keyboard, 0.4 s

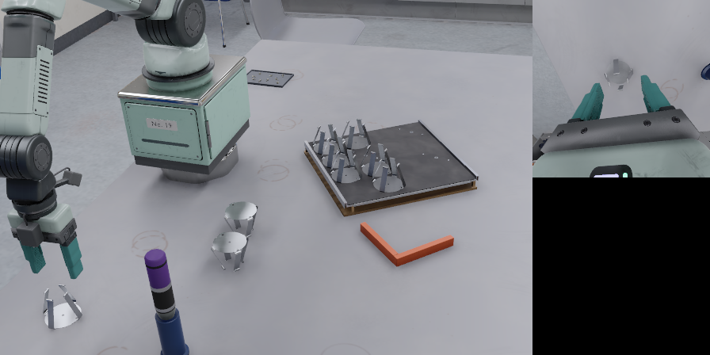R -420 705 891, 1 100 0, 96 -1 -29, 66. Camera 812, -4 52 85, 100 7 0

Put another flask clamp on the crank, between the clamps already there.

> a10 f9 s7 q1
